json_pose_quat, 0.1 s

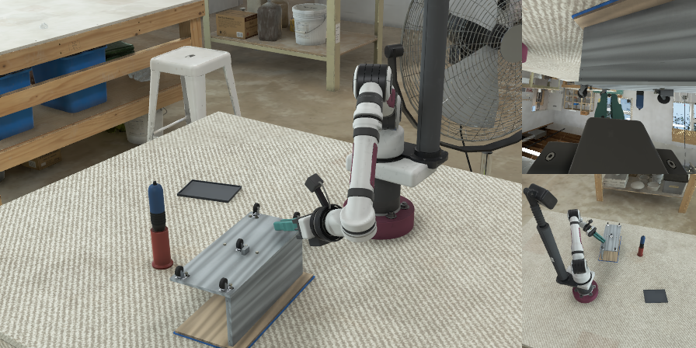R 365 -15 151, -26 -88 -40, 96 -29 2, 6. Camera 1475 824 887, -71 -57 -41, -61 79 -3
{"arm": {"position": [0.365, -0.015, 0.151], "rotation": [0.334, 0.674, 0.495, -0.435], "gripper": 0.006}}

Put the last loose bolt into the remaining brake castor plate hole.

{"arm": {"position": [0.362, -0.014, 0.165], "rotation": [0.340, 0.716, 0.451, -0.410], "gripper": 0.004}}
